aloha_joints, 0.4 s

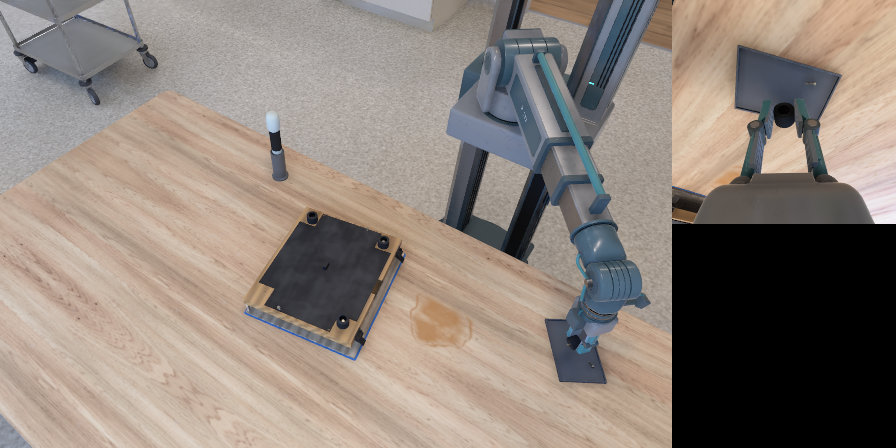R joints -39 85 75 75 6 -86 78, 508 394 55, -8 6 -99, 64 77 -1, 26. Torso joints 605. Base. Camera 1216 299 1032, -52 -40 -76, -59 80 -2
[-0.673, 1.483, 0.075, 0.075, 0.100, -1.503, 1.357, 0.27, 0.605, 0.000, 0.000, 0.000]

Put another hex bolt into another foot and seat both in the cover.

[-0.780, 1.458, 0.070, 0.070, -0.172, -1.440, 1.495, 0.00, 0.605, 0.000, 0.000, 0.000]
